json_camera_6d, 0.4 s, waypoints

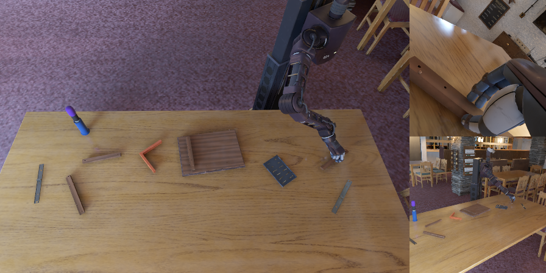R 675 111 1309, 16 72 68, 53 52 -67, 16, tips 13 24 104, 20 52 106, 5 52 105, -8 35 51, -18 34 46. Base. Camera 1180, 2 -52 -85
{"arm": {"position": [0.675, 0.111, 1.309], "rotation": [0.832, -0.468, 0.296, 0.530, 0.516, -0.673], "gripper": 0.016, "thumb": [0.013, 0.024, 0.104], "index": [0.020, 0.052, 0.106], "middle": [0.005, 0.052, 0.105], "ring": [-0.008, 0.035, 0.051], "little": [-0.018, 0.034, 0.046]}, "base": [0.000, 0.000, 0.000]}

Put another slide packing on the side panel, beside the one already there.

{"arm": {"position": [0.677, 0.115, 1.305], "rotation": [0.837, -0.459, 0.299, 0.547, 0.675, -0.495], "gripper": 0.001, "thumb": [0.013, 0.028, 0.103], "index": [0.019, 0.050, 0.105], "middle": [0.005, 0.050, 0.104], "ring": [-0.008, 0.035, 0.051], "little": [-0.018, 0.034, 0.046]}, "base": [0.000, 0.000, 0.000]}
